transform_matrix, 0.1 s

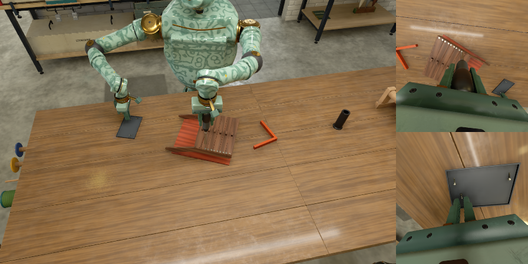R 436 -341 28, 1 0 -100, 100 9 1, 10. L 638 79 256, 0 0 -100, 17 -99 0, 34. Base. Camera 1370 120 1068, -64 -6 -77, -10 99 0
right matrix: -0.094 0.996 0.006 0.436 0.996 0.094 -0.001 -0.341 -0.001 0.006 -1.000 0.028; gripper: 0.010
left matrix: 0.986 0.170 -0.002 0.638 0.170 -0.986 -0.001 0.079 -0.002 0.000 -1.000 0.256; gripper: 0.034
base: 0.000 0.000 0.000

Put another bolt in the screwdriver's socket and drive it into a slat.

right matrix: -0.103 0.995 0.005 0.437 0.995 0.103 -0.001 -0.342 -0.001 0.005 -1.000 0.019
left matrix: 0.985 0.170 -0.003 0.638 0.170 -0.986 0.000 0.079 -0.003 -0.001 -1.000 0.257; gripper: 0.000
